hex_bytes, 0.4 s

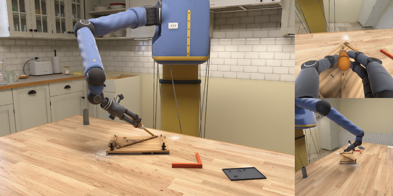R -68 389 1348, 67 61 43, 60 -10 -79, 18, tips 0 -25 175, 15 18 177, -15 14 176. Base. Camera 523, 0 19 98, 100 0 0

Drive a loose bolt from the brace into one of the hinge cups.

7F87FC81F7FD800839F99800800800800800800800800800800800800
